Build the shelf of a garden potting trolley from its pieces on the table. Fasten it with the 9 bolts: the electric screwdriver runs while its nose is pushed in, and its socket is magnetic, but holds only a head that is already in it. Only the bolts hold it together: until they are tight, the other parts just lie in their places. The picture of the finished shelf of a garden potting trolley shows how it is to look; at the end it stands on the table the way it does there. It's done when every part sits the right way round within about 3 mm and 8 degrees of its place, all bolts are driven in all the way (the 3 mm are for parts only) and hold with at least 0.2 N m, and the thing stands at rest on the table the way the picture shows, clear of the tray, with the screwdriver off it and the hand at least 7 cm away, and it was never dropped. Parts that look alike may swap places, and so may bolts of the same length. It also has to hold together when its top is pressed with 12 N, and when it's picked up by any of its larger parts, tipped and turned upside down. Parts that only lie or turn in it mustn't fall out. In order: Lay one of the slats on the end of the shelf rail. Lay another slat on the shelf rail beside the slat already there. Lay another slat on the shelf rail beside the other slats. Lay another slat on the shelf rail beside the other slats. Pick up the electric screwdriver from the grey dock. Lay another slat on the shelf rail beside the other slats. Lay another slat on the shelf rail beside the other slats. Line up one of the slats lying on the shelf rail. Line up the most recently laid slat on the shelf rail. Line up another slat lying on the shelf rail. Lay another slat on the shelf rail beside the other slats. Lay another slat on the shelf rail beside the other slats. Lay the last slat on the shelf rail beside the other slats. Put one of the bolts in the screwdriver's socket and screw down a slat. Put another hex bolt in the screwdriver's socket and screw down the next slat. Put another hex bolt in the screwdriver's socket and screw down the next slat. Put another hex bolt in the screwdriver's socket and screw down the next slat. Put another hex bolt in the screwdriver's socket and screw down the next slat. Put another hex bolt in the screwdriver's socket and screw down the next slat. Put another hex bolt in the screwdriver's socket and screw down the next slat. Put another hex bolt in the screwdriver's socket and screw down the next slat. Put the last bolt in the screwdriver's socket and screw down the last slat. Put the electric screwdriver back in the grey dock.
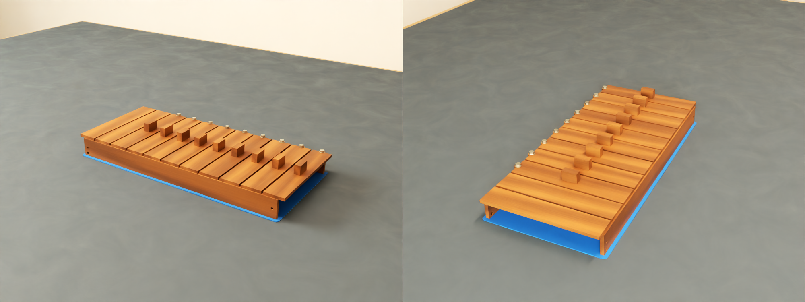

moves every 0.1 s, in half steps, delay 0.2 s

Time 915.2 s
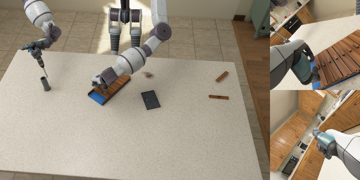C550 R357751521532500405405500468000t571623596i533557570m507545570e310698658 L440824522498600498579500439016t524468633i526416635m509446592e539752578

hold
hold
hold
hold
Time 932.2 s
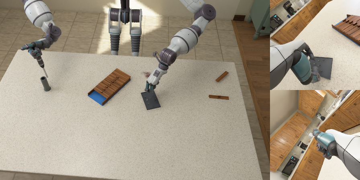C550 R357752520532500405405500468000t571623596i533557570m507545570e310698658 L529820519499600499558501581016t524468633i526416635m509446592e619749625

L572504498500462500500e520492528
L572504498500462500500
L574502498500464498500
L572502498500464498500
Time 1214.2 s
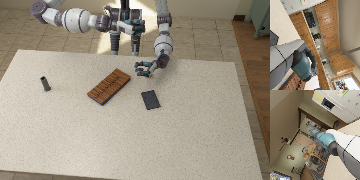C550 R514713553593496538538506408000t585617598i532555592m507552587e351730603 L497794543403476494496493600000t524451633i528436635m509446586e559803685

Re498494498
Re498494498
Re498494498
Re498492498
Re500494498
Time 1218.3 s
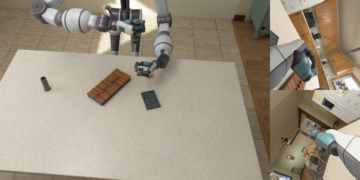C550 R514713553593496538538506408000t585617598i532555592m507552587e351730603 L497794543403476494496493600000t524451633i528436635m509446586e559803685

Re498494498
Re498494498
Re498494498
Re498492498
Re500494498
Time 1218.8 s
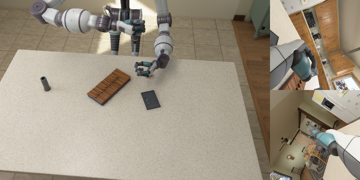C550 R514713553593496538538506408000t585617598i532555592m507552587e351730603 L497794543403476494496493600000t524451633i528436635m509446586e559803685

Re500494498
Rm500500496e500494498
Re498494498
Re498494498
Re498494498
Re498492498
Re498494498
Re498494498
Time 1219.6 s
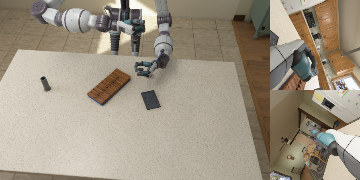C550 R514713553593496538538506408000t585617598i532554592m507552586e351730603 L497794543403476494496493600000t524451633i528436635m509446586e559803685

Re500494498
Re500492498
Re500494498
Re498494498
Re498494498
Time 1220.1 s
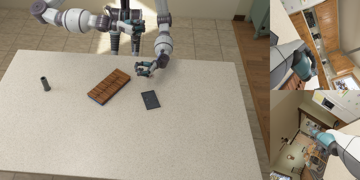C550 R514713553593496538538506408000t585617598i532554592m507552586e351730603 L497794543403476494496493600000t524451633i528436635m509446586e559803685

Re498492498
Re498494498
Re498494498
Re498494498
Re498492498
Re500494498
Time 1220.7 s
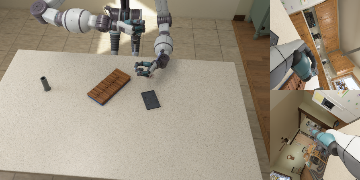C550 R514713553593496538538506408000t585617598i532554592m507552586e351730603 L497794543403476494496493600000t524451633i528436635m509446586e559803685

Re500494498
Re500494498
Re498494498
Re498494498
R500500500e497484494
R502504500498504500500e491444483 L500498500502500496500
R502512498498508500500 L502498502503500494500
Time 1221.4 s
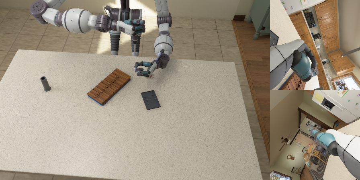C550 R514713553593496538538506408000t585617598i532554592m507552586e351730603 L497794543403476494496493600000t524451633i528436635m509446586e559803685

R504514500498508500500m500501495e491376465 L502498502503500494500
R500516496498510502500e501378468 L502500502503500494500
R495522492500512504500e508390471 L500502502503500494500
R493516489498512504500e510418479 L502498500502500496500
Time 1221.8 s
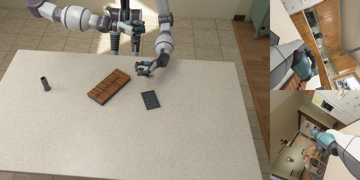C550 R515715553594495534534505406000t585617598i532554592m507552586e349713598 L497794543402480494495492600000t524451633i528436635m509446586e563802685

R497522490498514504500i500500496m500500496 L500498500501500494500
R501536488498522502500 L500500500505500492500
R503550484498530502500 L502496500507500489500
R503556486500530502500i500500496 L502500502507500489500
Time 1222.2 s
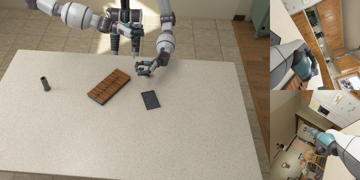C550 R514720550597495524524505403000t585617598i532554591m507552586e351697594 L497795543402484493495490599000t524451633i528436635m509446586e567801685

R503548490500522502500 L502498502505500490500
R502534496500512502500m500501496
R502520498e511508493
R500510500i500500496
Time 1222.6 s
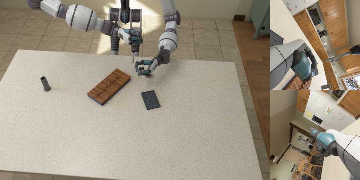C550 R514731546600495505505505400000t585617598i532554591m507551586e356696589 L497795543401492493494485599000t524451633i528436635m509446586e576798684

hold
hold
hold
hold
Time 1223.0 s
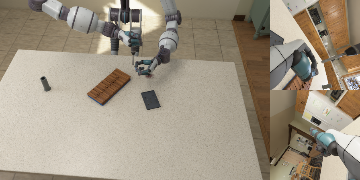C550 R514734546600495503503505400000t585617598i532554591m507551586e357698589 L497794543401493493494485599000t524451633i528436635m509446586e577798684

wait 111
R502500502
R506504501
R508508503
R512510503
R512510503
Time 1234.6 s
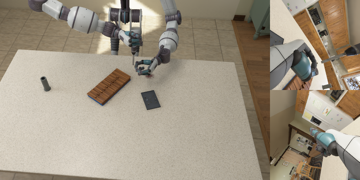C550 R515735546600495503503505400000t585617598i532554591m507551586e358698588 L497794543401493493494485599000t524451633i528436635m509446586e577798684

R508508501
R504506502
R500504502
hold
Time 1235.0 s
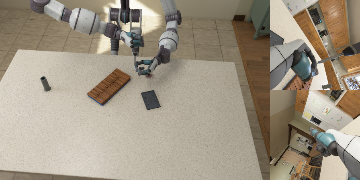C550 R517737546600495503503505400000t585617598i532554591m507551586e360700587 L497794543401493493494485599000t524451633i528436635m509446586e577798684

R500502500
hold
hold
hold
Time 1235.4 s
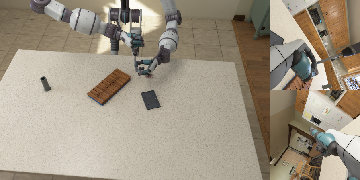C550 R517738547600495503503505400000t585617598i532554591m507551586e360700587 L497794543401493493494485599000t524451633i528436635m509446586e577798684

R498500500
hold
hold
hold
hold
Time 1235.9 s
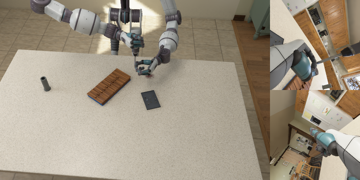C550 R517738547600495503503505400000t585617598i532554591m507551586e360701587 L497794543401493493494485599000t524451633i528436635m509446586e577798684

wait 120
Lt500499499
Lt500499500i500501500
Lt500501500i500499500
hold
Lt500501500i500499500
Lt500504500i499494500m500500503
Lt500506500i499492500
Lt500506500i499492500m500500503
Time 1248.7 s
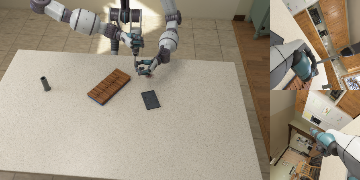C550 R517738547600495503503505400000t585617598i532554591m507551586e360701587 L497794543401493493494485599000t524452633i528435635m509446587e577798684

Lt500503500m500500503
hold
Lm500500502
Lt500499500
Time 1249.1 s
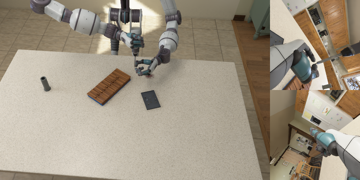C550 R517738547600495503503505400000t585617598i532554591m507551586e360701587 L497794543401493493494485599002t524458633i527426635m509446591e577798684

R500498500 Lm500500501
R496494500
R490490499
R474490498e479486514
R460494499
R452506500500496502500
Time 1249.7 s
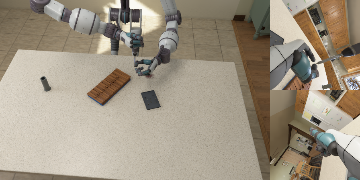C550 R516737546600495503503505400000t585617598i532554591m507551586e359700588 L497794543401492493494485599001t524457633i527426635m509446592e577798684

R452520504500488500500e455520538
R462536507500480500500
R473550510500476500500e474542530
R479558512500474502500i500500496m500501496e491526515
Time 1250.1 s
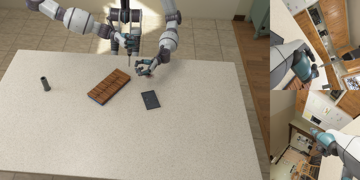C550 R507739547600495506507505400000t585617598i532554591m507551586e351701594 L497794543401493493494485599001t524457633i527426635m509446592e577798684

R481560514500472502500e504502498
R483560513500472502500
R483562515500470502500
R481564518500468500500
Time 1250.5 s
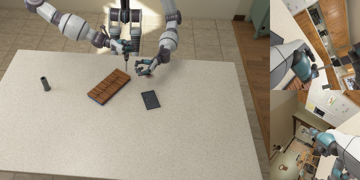C550 R502750550597495525525505403000t585617598i531554591m507551585e348707598 L497794543401493493494485599001t524457633i527426635m509446592e577798684

R485562517500472502500
R489556513500480502500m500501496
R495544506500488502500
R498538502i500500496
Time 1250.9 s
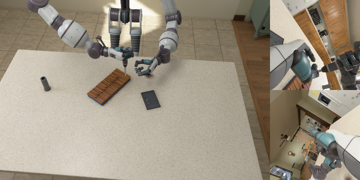C550 R498764555589494545545506411000t585617598i531554591m507551585e355703591 L497795543401493493494485599001t524457633i527426635m509446592e577798684

R500526500498498502500
R502518502
R502508500
hold
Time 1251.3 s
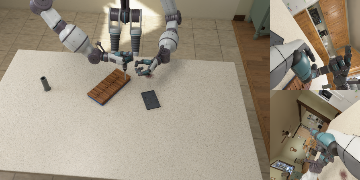C550 R497773556587494549550506413000t585617598i531553590m507551585e359706589 L497794543401493493494485599001t524457633i527426635m509446592e577798684

R500498500
hold
hold
hold
hold
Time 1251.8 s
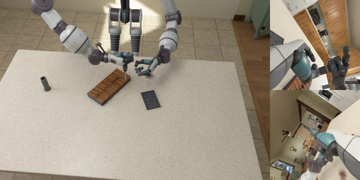C550 R497774556587494549550506413000t585617598i531553590m507551585e360707588 L497794543401493493494485599001t524457633i527426635m509446592e577798684

hold
hold
hold
R500500500498500500500
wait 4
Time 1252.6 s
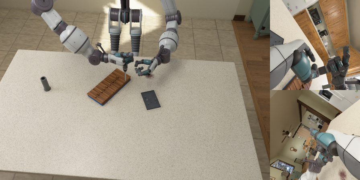C550 R497774556587494549550505413000t585617598i531553590m507551585e360707589 L497794543401493493494485599001t524457633i527426635m509446592e577798684

R500498500
hold
hold
hold
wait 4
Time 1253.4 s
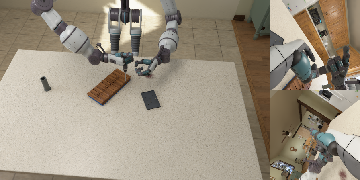C550 R497774556587494549550505413000t585617598i531553590m507551585e360707589 L497794543401493493494485599001t524457633i527426635m509446592e577798684

hold
hold
hold
hold
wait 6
